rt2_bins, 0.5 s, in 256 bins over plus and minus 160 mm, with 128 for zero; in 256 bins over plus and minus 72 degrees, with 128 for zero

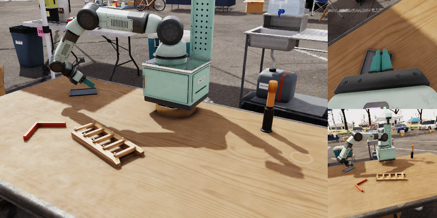R 45 -506 51, -67 32 -67, 44 90 -1, 6. Camera 1232 675 616, -78 -47 -40, -52 86 0

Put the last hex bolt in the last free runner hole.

0 189 188 158 121 112 122 255
